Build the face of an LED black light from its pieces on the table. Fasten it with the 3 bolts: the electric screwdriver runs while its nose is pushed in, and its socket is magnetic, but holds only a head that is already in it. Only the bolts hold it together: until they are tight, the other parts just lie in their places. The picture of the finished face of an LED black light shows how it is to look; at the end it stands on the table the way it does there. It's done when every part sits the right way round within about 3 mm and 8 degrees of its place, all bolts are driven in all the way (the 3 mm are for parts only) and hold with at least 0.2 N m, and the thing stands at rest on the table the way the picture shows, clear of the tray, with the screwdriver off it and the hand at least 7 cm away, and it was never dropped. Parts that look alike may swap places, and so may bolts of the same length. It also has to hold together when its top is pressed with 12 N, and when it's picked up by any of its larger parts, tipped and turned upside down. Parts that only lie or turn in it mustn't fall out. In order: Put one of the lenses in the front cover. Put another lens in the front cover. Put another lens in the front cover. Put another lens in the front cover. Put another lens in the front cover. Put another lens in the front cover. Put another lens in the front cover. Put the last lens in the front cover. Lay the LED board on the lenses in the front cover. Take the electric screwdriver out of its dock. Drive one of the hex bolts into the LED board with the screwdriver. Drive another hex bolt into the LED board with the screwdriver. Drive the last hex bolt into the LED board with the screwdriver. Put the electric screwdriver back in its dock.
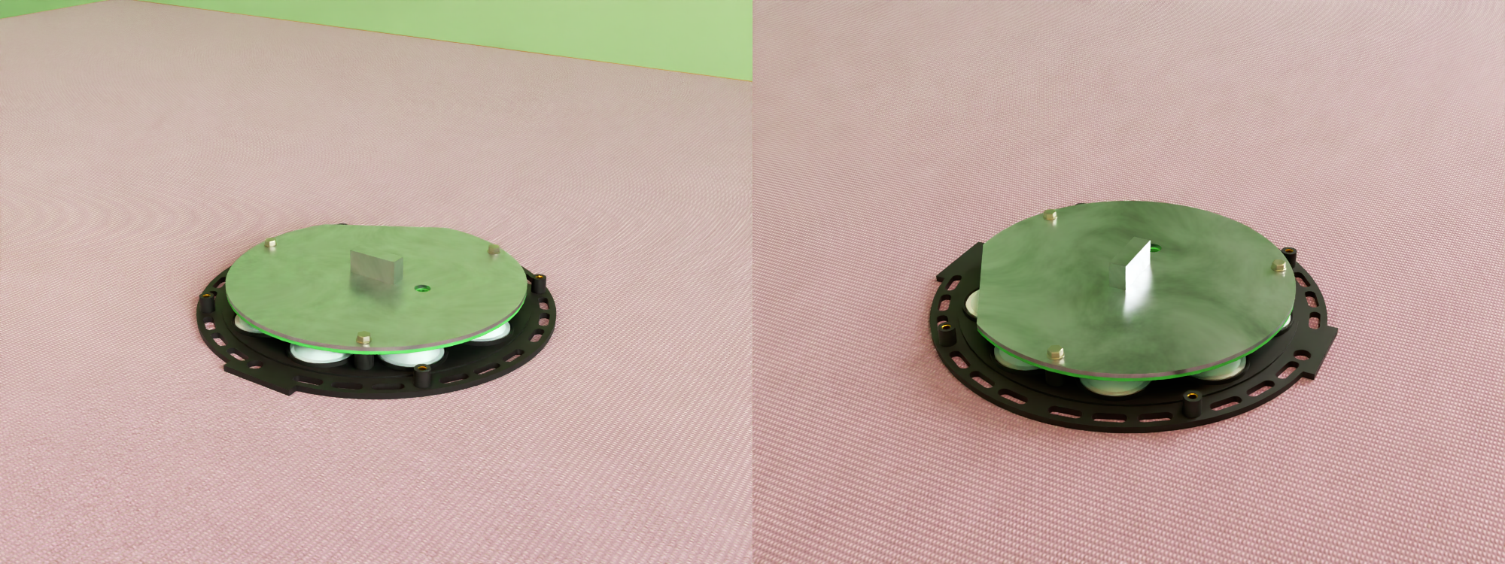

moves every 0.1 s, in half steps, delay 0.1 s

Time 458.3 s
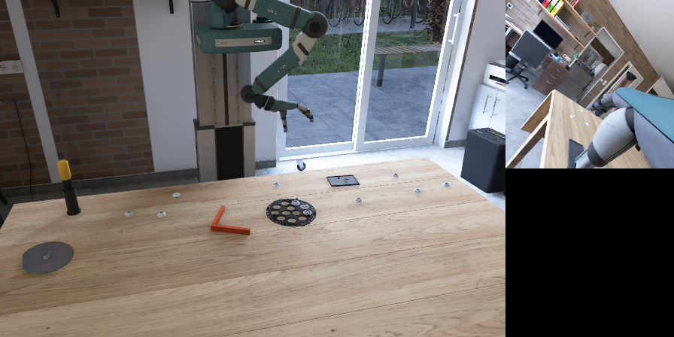C526 R544653657547588498587453487096t515488623i521606624m504606625e555556652

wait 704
Ri499500500m500490500
Ri497500500m500466493
Ri495500500m501445471
Ri495500500m502451457
Rm502474462
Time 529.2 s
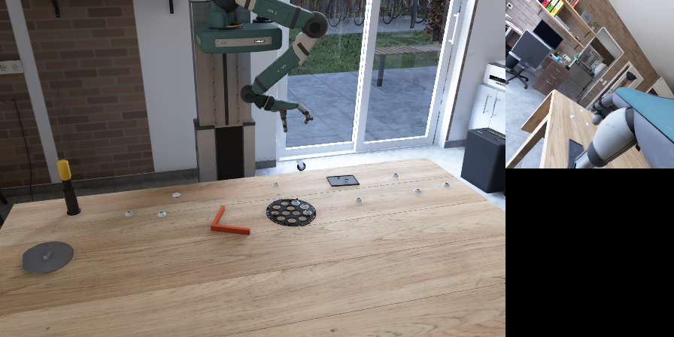C526 R544653657547588498587453487079t515488623i517605624m505559608e555556652

hold
Rm500497492
Rm500499494
Rm500500496
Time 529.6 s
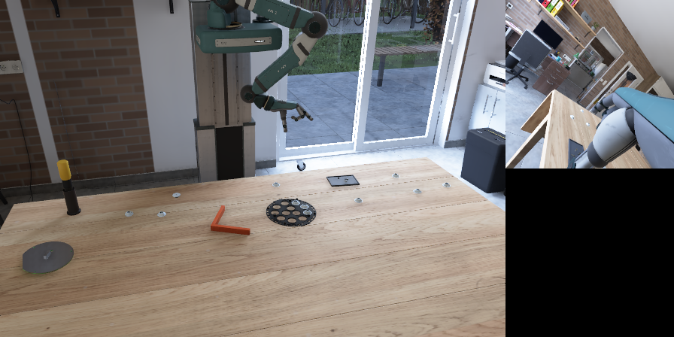C526 R544653657547588498587453487072t515488623i515605624m506544578e555556652

hold
R507500499
R527500498
R545502495
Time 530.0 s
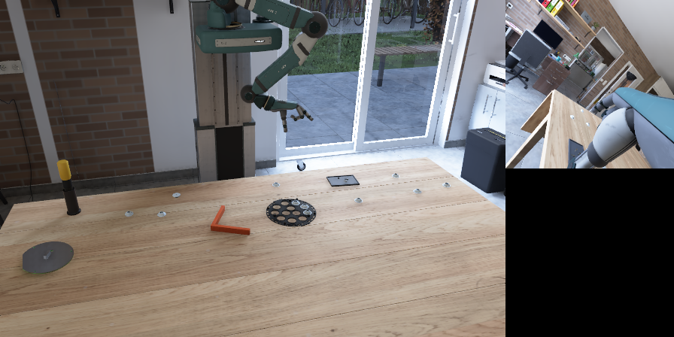C526 R545653657547588498587453487072t515488623i515605624m506543574e555555652

R554500495
R547500485500504500500t500508502i500486502
R525504456500514504500t500512502i500483502
R498510428500524506500t500512501i500485501
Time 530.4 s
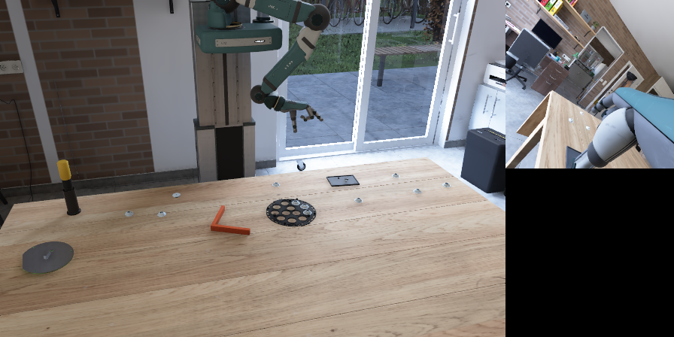C526 R555653655547588497587453486069t515489623i515602625m506543574e556549651

R476514412501532507500t500511500i500489500
R458516413503534508500t500509500i500489500
R436514430501532507500t500510500i500489500
R425512442501530507500t500510500i500496500
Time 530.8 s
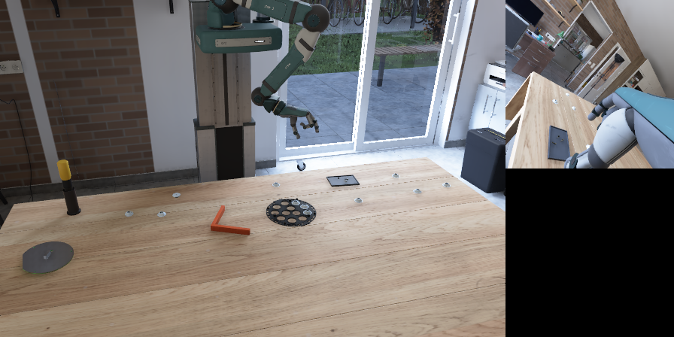C526 R549657636540591488584459464042t515506625i515581626m506543574e551550629

R435514438501532509500t500509500i500496500
R449516424502534510500t500498500
R456518419503536508500t500508499i501486498m500500498
R454518418503536508500t502523495i503474493m500500497
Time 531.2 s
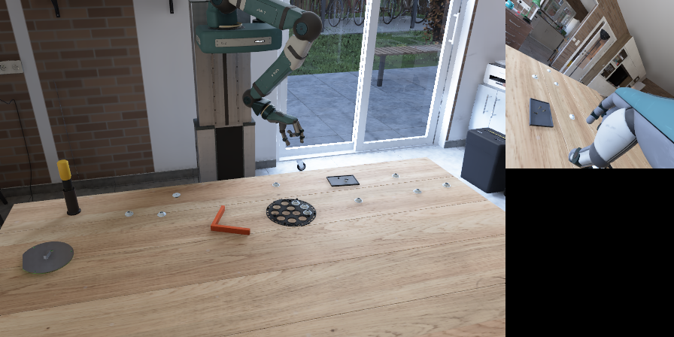C526 R536660622531593482575464444032t515512625i515575626m506544574e540552611

R449518420505536509500t502535491i504468489m500500497
R443518424506536507500t499497501i498512502m500500502
R436516430506536507500i497523506m500500502
R430514434506534507500t499482504m500500502
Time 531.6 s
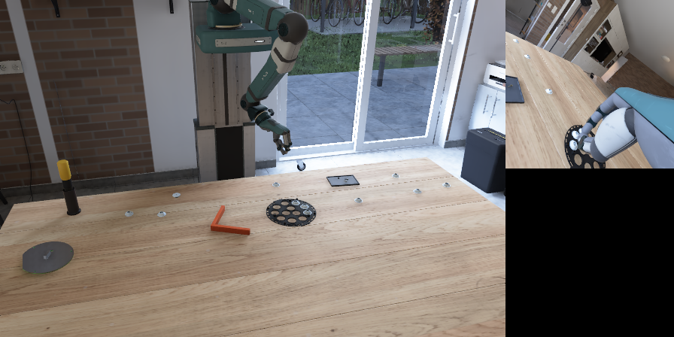C526 R525664605521595479558470424006t516531623i516560623m506543573e524550595

R426516439506534507500
R422516443507536505500
R415514449507536505500i500501500
R411514454508536506500
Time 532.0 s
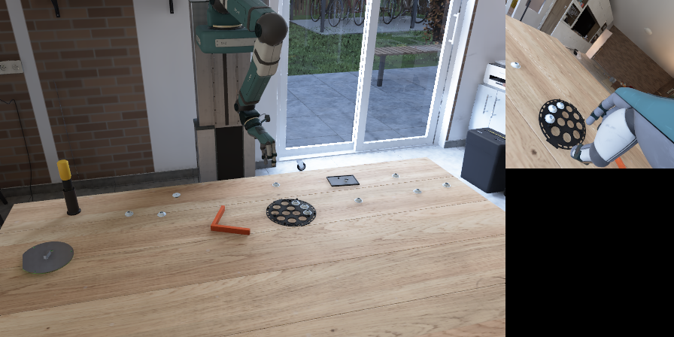C526 R511667594513597479540476412025t515519625i515575626m506543574e510549585

R409516459508536506500
R406518465507536503500
R403518472507536503500
R402518480509536504500
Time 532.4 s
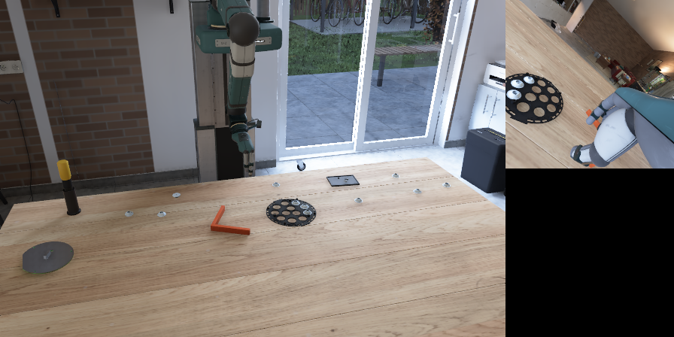C526 R489671585504599484512483402026t515518625i515575626m506543574e483548577

R400516484510536502500
R398516490508536501500
R397516498508536501500
R398518505509534499500
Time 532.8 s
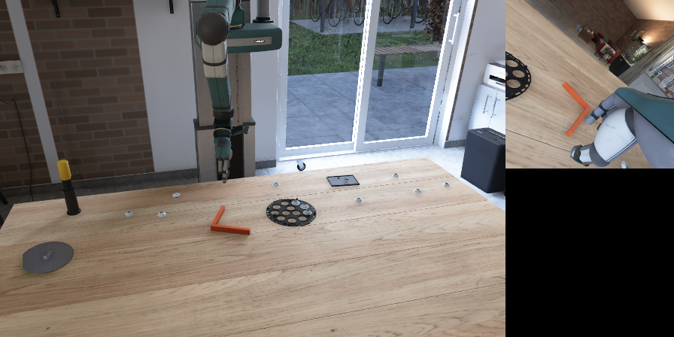C526 R468675582500599490486490402026t515518625i515575626m506543574e460547578

R398516511509534499500
R395514519509536499500
R394514525509536499500
R397518533510534498500
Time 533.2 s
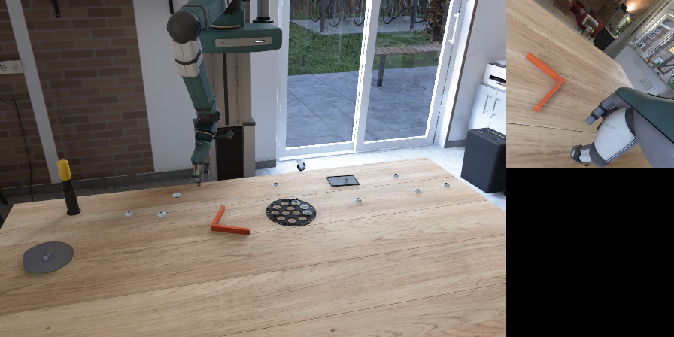C526 R446679585500600497460497408026t515518625i515575626m506543574e438546584

R404524538508534497500
R413532542508532497500
R432550537505524498500
R455562529503516499500
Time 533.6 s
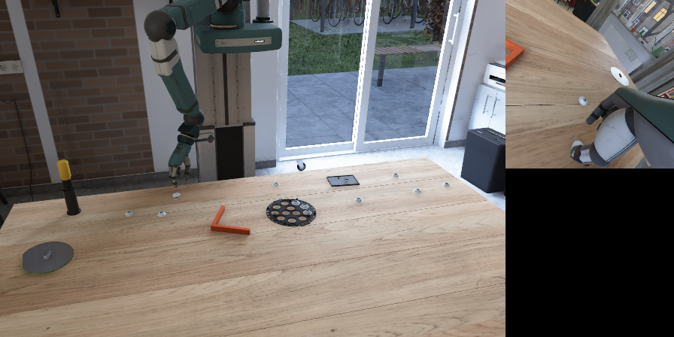C526 R427685593503600502439503421026t515518625i515575626m506543574e422550595

R478556517502508501500
R492538508
R498518504
hold
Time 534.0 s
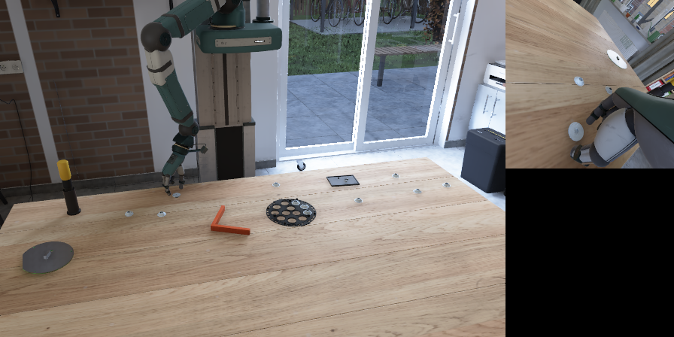C526 R423696596503600503435504424026t515518625i515575626m506543574e421558599

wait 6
R500500500
hold
R500498500
R500486500
R501478498
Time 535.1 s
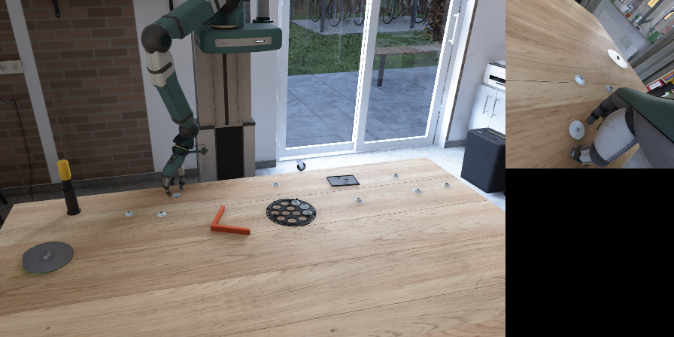C526 R423695596503600503435504424026t515518625i515575626m506543574e420557599

R505486489500498500500
R508498482500494500500
R505512487
R502518494
